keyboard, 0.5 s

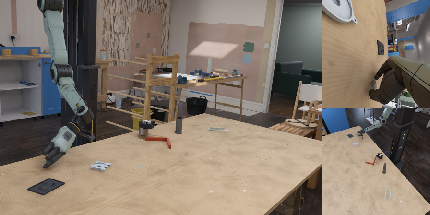R -449 596 1421, -64 76 -4, 7 0 -100, 20, tips 19 29 148, 20 83 150, 8 52 89, -13 48 80. Base. Camera 615, 1 22 98, 100 -7 0

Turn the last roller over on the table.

> x8 thumb 0 4 0 index 1 -8 0
